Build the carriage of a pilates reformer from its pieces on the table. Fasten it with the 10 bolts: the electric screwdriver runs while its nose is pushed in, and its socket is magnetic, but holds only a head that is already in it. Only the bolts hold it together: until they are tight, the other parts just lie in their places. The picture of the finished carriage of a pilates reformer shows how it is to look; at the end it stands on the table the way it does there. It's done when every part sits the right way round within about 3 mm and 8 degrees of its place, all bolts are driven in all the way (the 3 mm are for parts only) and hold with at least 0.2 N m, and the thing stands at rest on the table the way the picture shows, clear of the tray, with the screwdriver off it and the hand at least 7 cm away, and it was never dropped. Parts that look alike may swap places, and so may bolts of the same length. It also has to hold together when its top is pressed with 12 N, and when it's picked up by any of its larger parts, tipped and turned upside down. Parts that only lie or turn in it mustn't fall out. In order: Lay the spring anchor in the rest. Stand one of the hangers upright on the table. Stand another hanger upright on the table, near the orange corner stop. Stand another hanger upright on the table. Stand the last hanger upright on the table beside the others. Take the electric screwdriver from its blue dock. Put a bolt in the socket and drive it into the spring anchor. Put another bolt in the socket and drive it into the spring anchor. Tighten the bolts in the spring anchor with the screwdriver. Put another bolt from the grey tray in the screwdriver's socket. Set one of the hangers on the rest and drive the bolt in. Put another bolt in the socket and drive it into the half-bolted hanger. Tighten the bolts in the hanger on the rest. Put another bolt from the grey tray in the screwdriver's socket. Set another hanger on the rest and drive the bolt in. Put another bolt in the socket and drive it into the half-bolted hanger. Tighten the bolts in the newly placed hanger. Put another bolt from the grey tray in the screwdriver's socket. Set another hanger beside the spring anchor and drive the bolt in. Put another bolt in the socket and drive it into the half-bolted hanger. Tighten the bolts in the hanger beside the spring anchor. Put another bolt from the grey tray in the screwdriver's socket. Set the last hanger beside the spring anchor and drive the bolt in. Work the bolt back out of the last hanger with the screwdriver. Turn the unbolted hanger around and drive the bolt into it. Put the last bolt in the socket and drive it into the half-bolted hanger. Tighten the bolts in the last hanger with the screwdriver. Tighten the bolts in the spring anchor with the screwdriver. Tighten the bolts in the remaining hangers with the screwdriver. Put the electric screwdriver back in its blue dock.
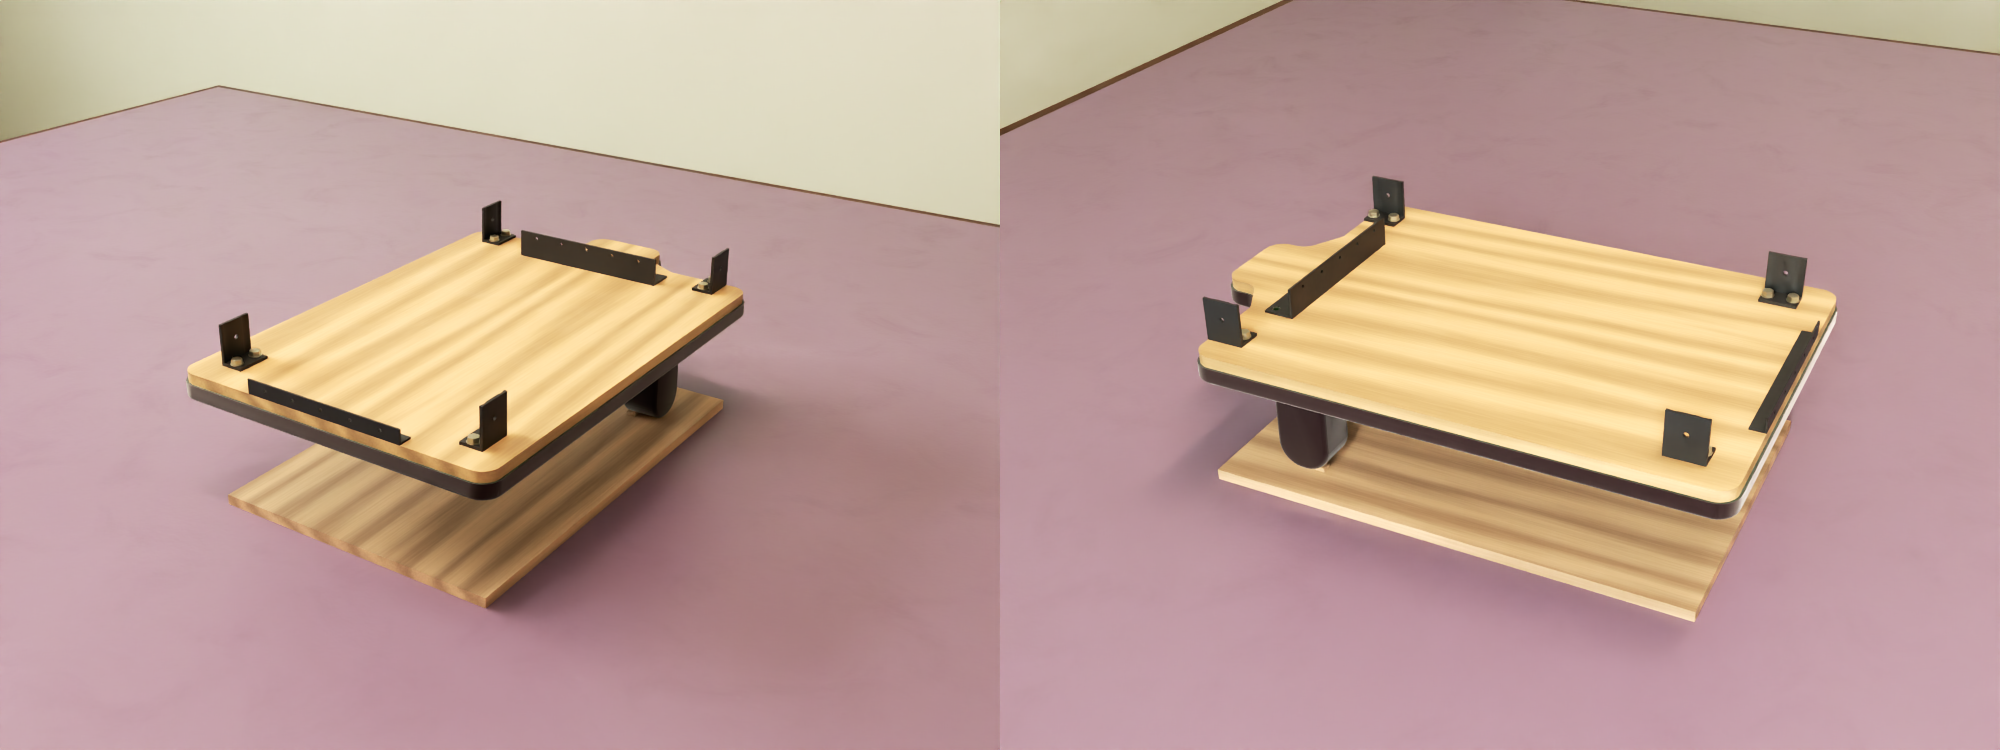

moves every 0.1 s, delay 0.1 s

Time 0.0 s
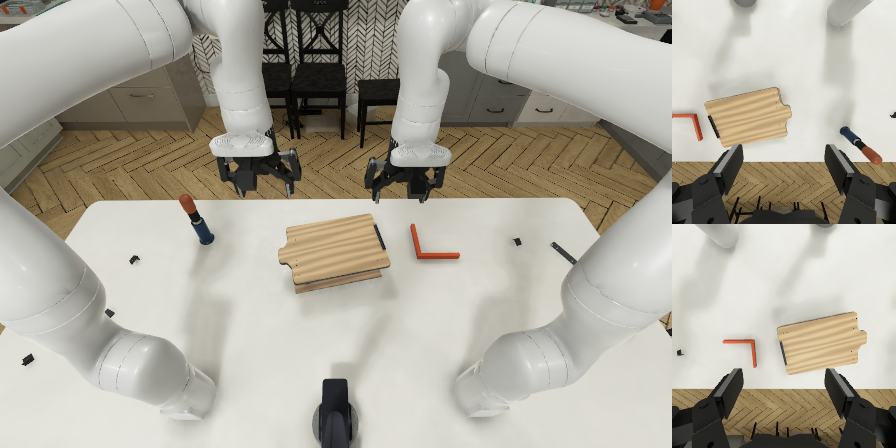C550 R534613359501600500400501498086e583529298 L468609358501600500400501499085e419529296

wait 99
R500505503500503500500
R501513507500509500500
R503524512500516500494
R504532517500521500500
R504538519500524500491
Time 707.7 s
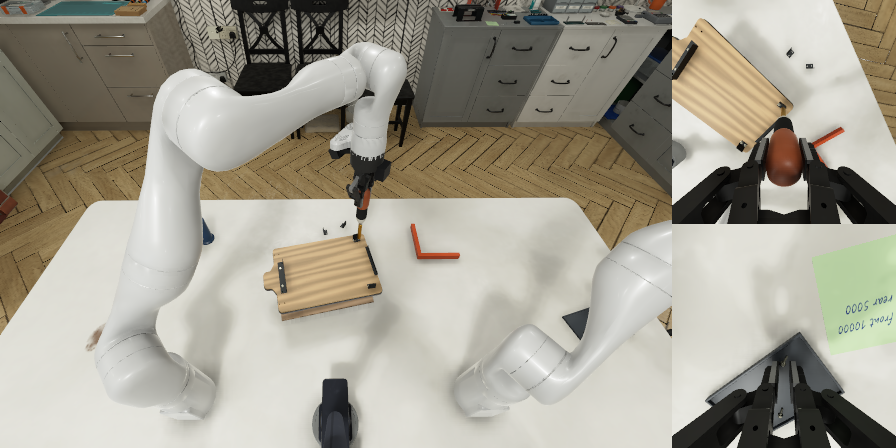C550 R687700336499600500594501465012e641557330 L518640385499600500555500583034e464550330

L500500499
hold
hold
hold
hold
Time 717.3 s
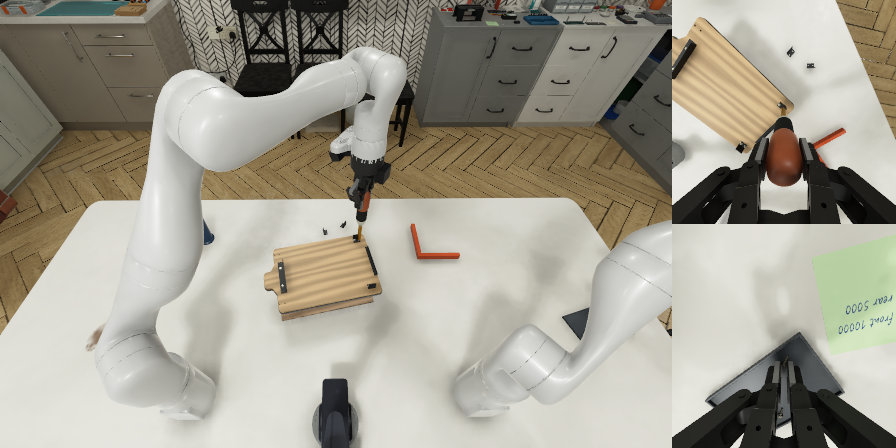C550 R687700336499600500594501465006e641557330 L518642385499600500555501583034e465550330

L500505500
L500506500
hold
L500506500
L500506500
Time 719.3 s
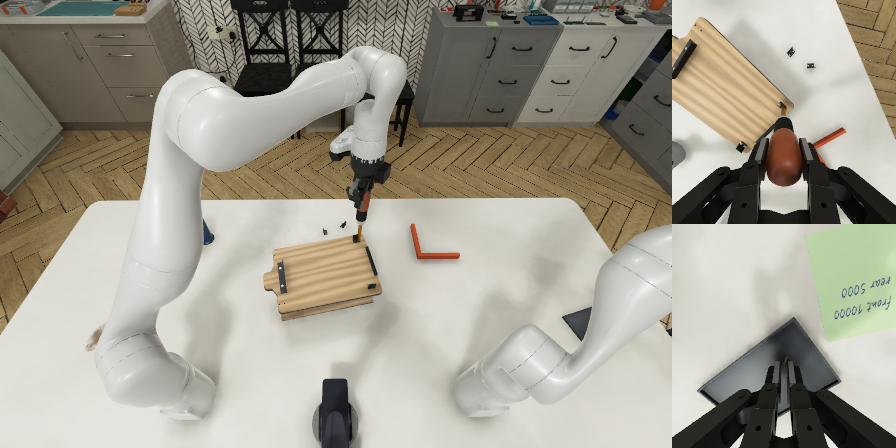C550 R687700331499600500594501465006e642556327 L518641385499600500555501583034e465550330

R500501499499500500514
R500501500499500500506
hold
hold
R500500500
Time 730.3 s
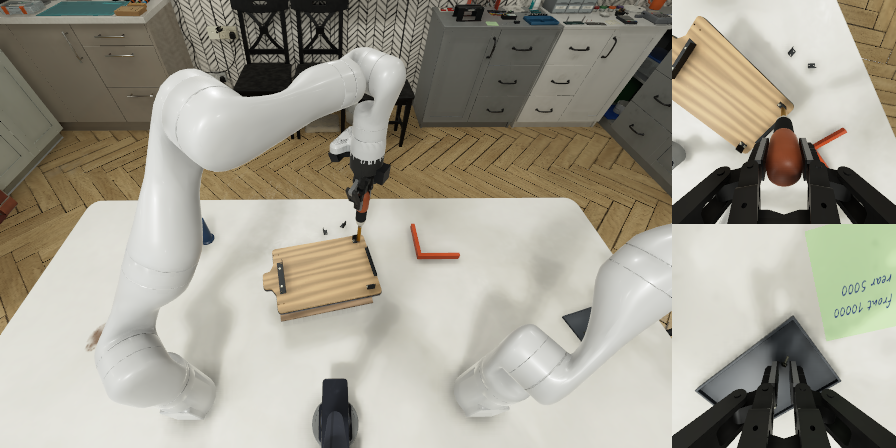C550 R687700331499600499594501465012e642556327 L518642384499600500555501583034e464550330

hold
hold
hold
hold
hold
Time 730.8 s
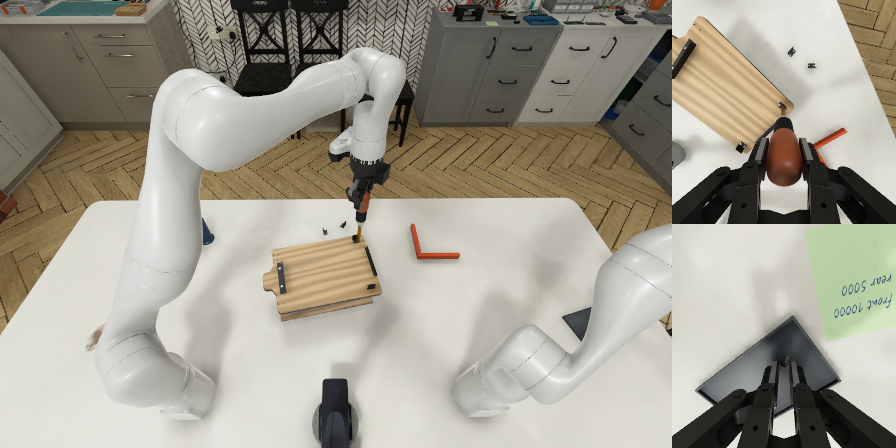C550 R687700331499600499594501465012e642556327 L518642384499600500555501583034e464550330

L500502500
L500506500
L500509500
L500508500
L500505500
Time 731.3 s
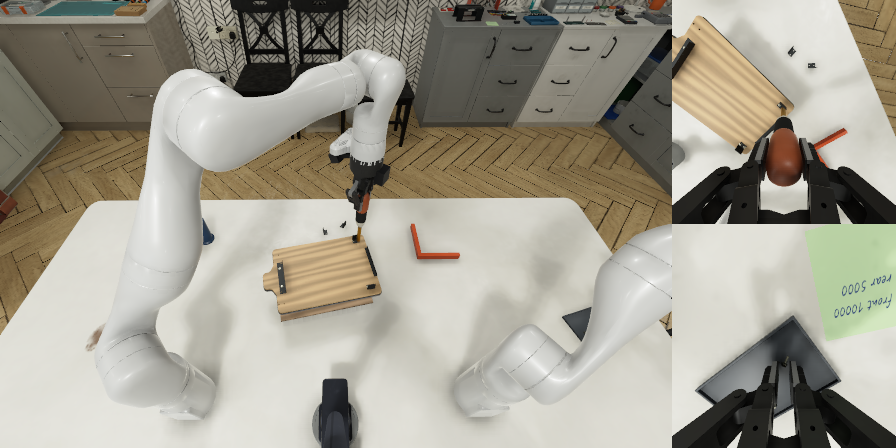C550 R687700331499600499594501465012e642556327 L518643384499600500555501583034e465550330

L500500500
L500497500
L500498500
hold
L501499501
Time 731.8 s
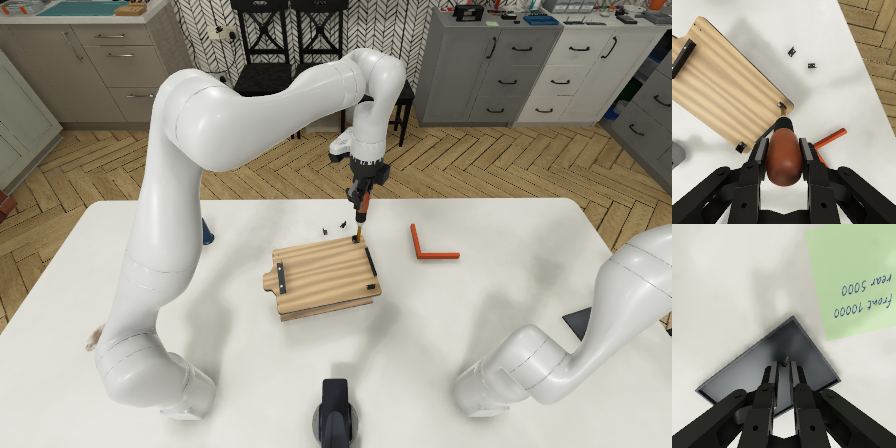C550 R687700331499600499594501465012e642556327 L518642384499600500555501583034e464550329

hold
hold
L500500500
hold
hold
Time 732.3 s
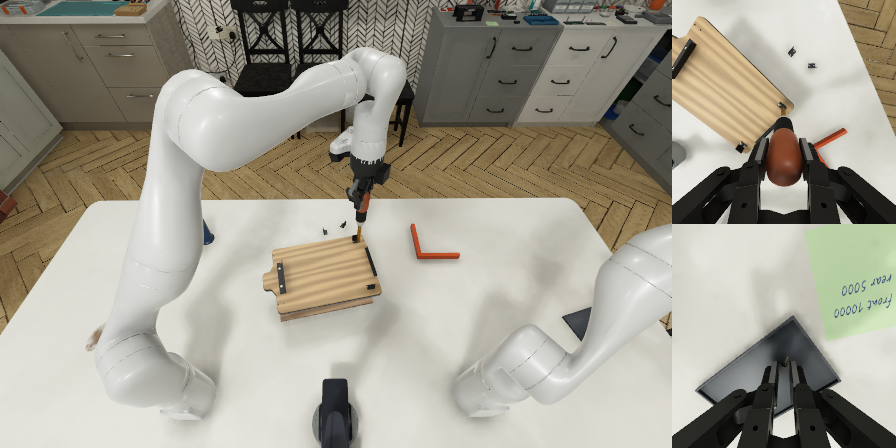C550 R687700331499600499594501465012e642556327 L518642384499600500555501583034e465550330

hold
hold
hold
hold
hold
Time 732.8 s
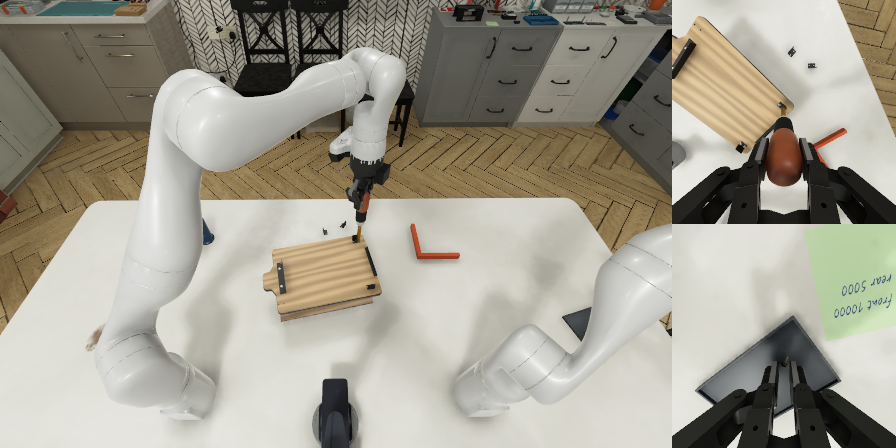C550 R687700331499600499594501465012e642556327 L518642384499600500555501583034e465550330

hold
hold
hold
hold
hold
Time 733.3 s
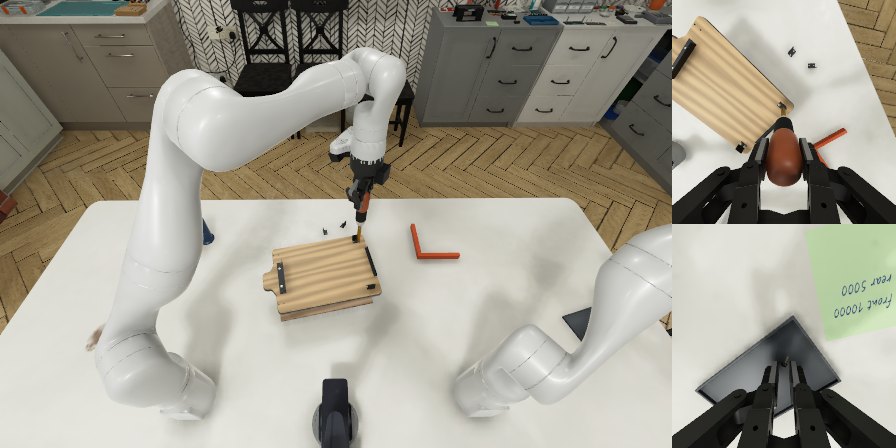C550 R687700331499600499594501465012e642556327 L518642384499600500555501583034e465550330

hold
hold
hold
hold
hold
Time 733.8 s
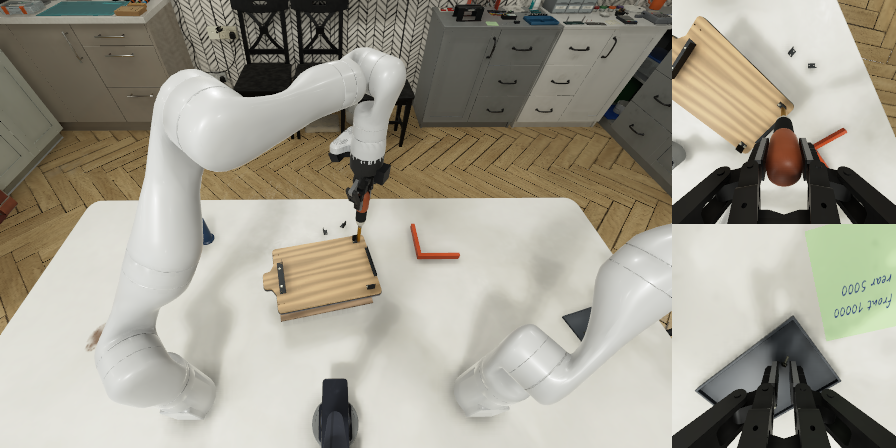C550 R687700331499600499594501465012e642556327 L518642384499600500555501583034e465550330

hold
hold
hold
hold
hold
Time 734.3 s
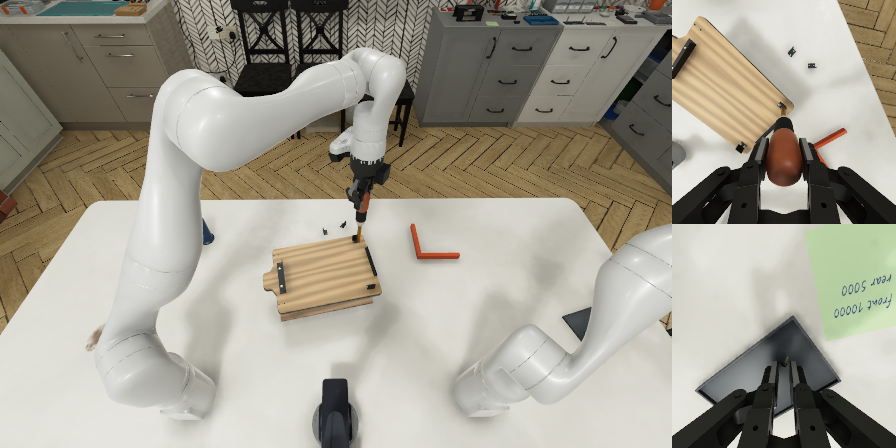C550 R687700331499600499594501465012e642556327 L518642384499600500555501583034e465550330

hold
hold
hold
hold
hold
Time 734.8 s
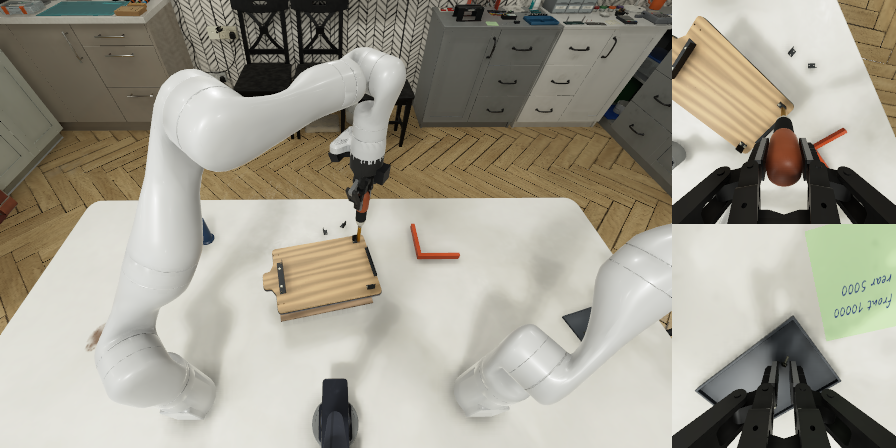C550 R687700331499600499594501465012e642556327 L518642384499600500555501583034e465550330

hold
hold
hold
hold
hold
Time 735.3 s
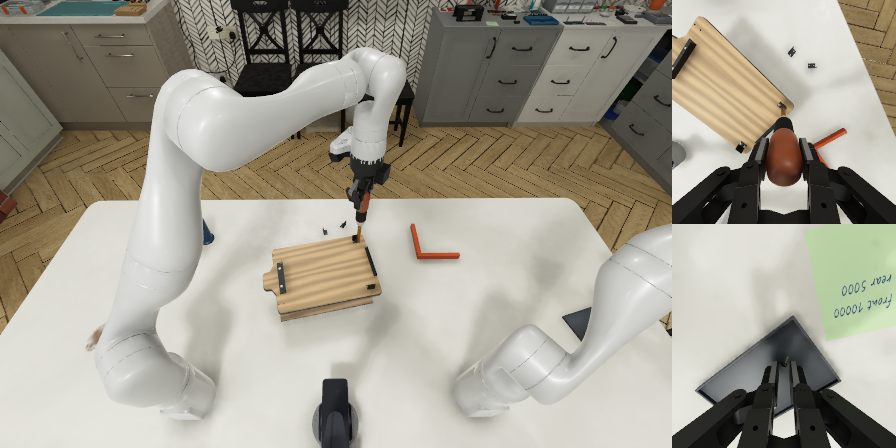C550 R687700331499600499594501465012e642556327 L518642384499600500555501583034e465550330

hold
hold
hold
hold
hold
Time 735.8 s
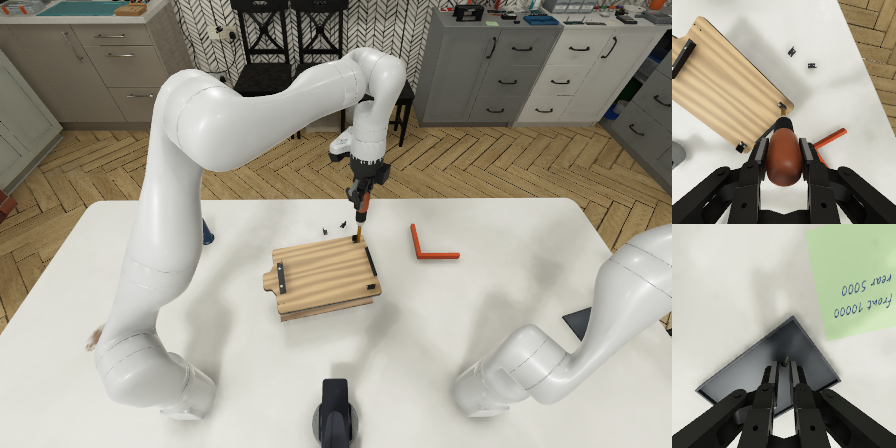C550 R687700331499600499594501465012e642556327 L518642384499600500555501583034e465550330

hold
hold
hold
hold
hold
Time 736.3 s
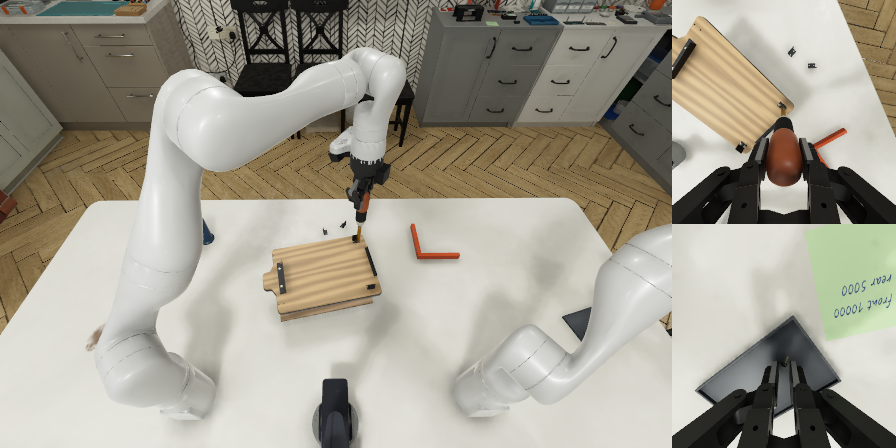C550 R687700331499600499594501465012e642556327 L518642384499600500555501583034e465550330

hold
hold
hold
hold
hold
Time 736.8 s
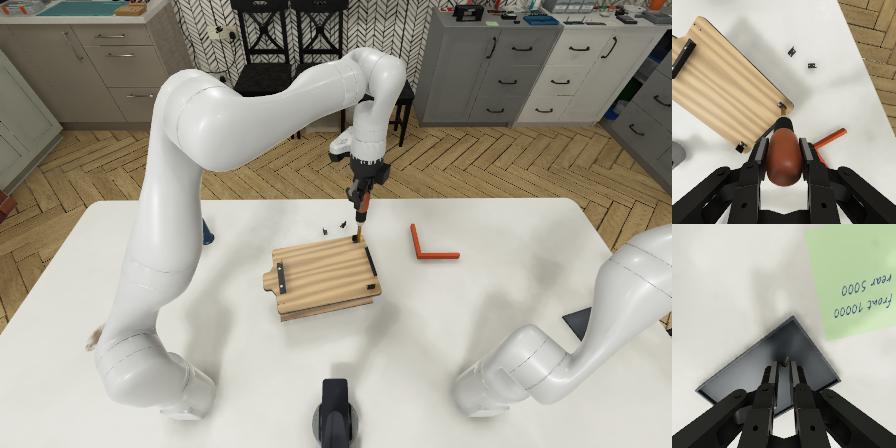C550 R687700331499600499594501465012e642556327 L518642384499600500555501583034e465550330

hold
hold
hold
hold
hold
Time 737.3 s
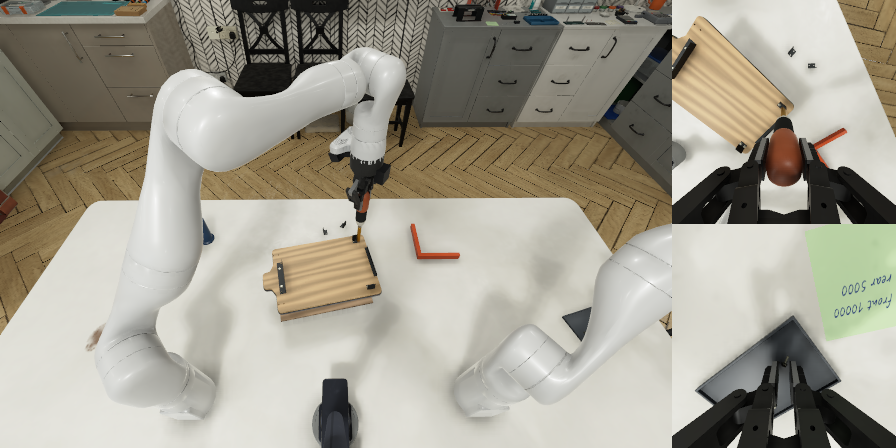C550 R687700331499600499594501465012e642556327 L518642384499600500555501583034e465550330

L500502500
L500508500
L500510500
L501504500
L500498500
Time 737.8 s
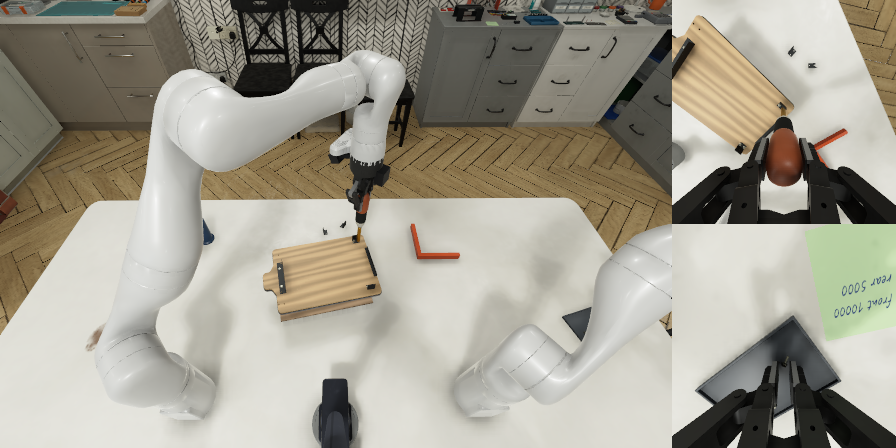C550 R687700331499600499594501465012e642556327 L518643384499600500555501583034e465550330

L500497500
hold
hold
hold
hold
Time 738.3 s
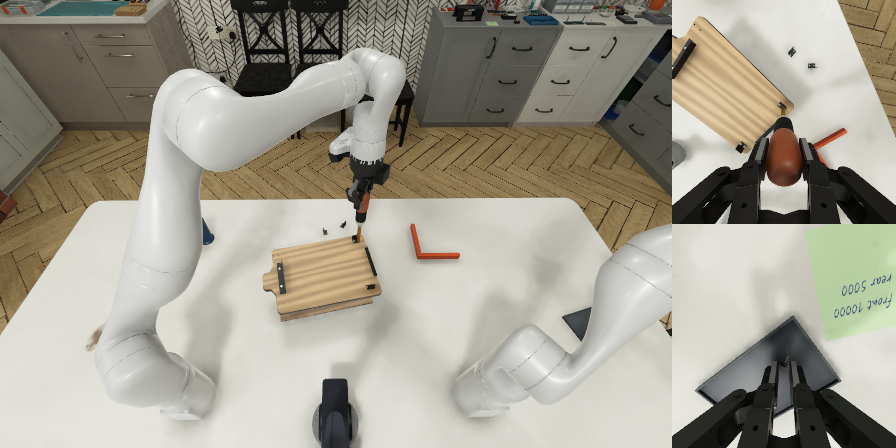C550 R687700331499600499594501465012e642556327 L518642384499600500555501583034e464550330

hold
hold
hold
hold
hold
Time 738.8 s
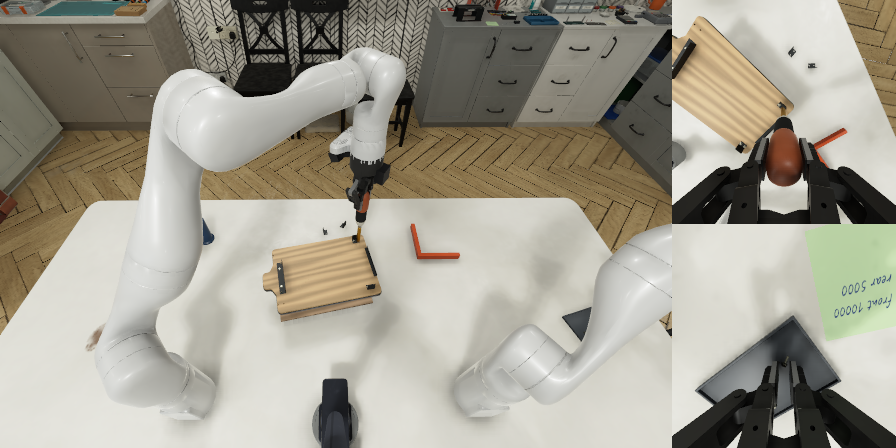C550 R687700331499600499594501465012e642556327 L518642384499600500555501583034e465550330

hold
hold
hold
hold
hold
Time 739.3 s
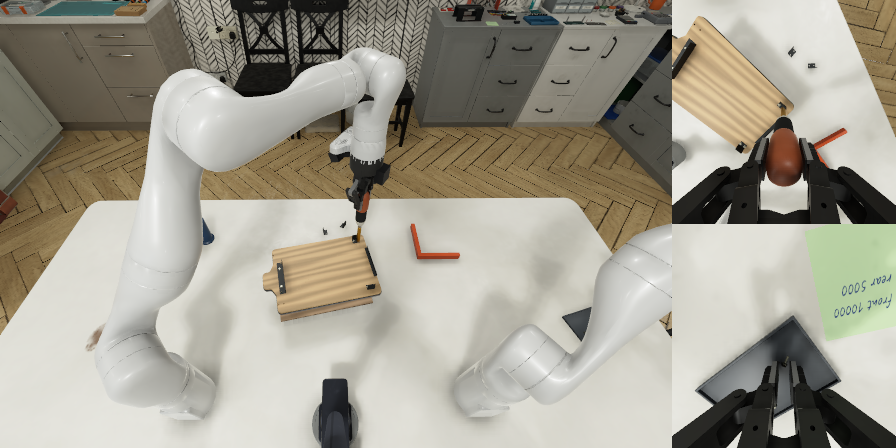C550 R687700331499600499594501465012e642556327 L518642384499600500555501583034e465550330

hold
hold
hold
hold
hold
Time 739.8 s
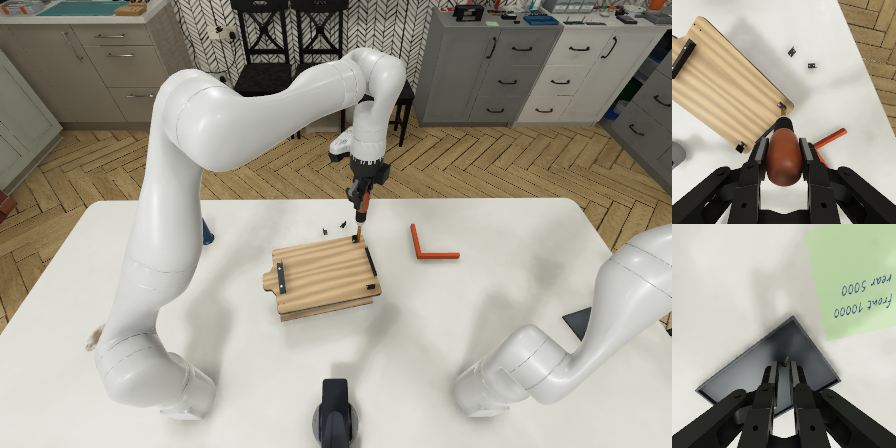C550 R687700331499600499594501465012e642556327 L518642384499600500555501583034e465550330

hold
hold
hold
hold
hold
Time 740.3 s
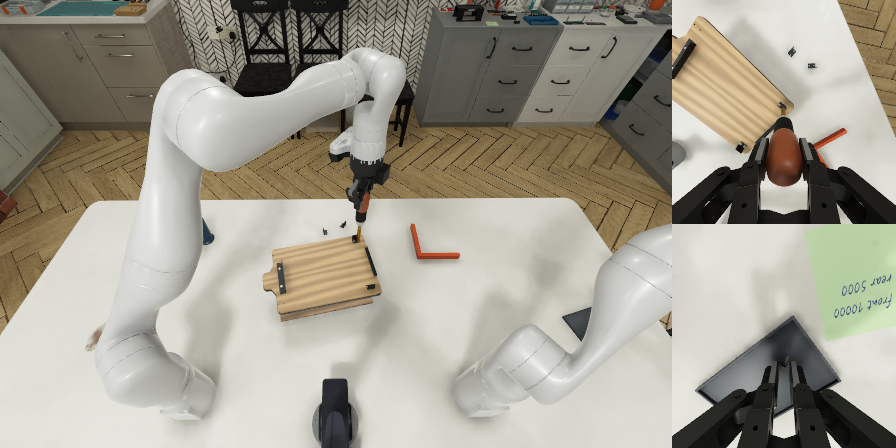C550 R687700331499600499594501465012e642556327 L518642384499600500555501583034e465550330

L500505500
L500510500
L500507500
L500500500
L500497500
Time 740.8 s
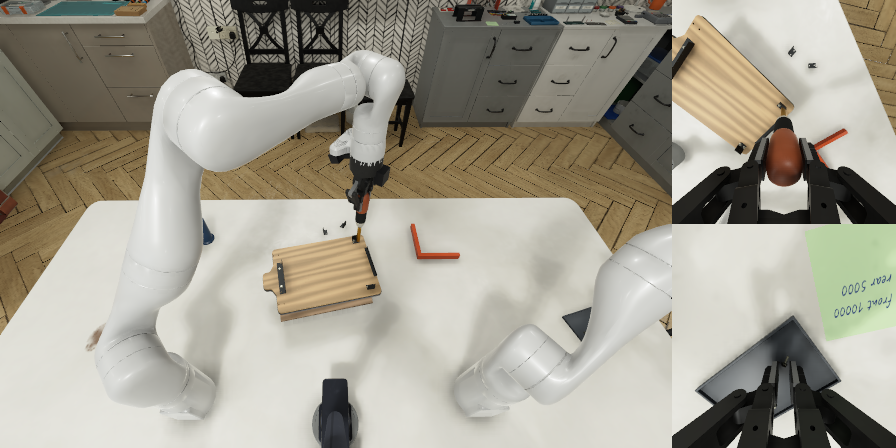C550 R687700331499600499594501465012e642556327 L518642384499600500555501583034e465550330

L500498500
hold
hold
hold
hold
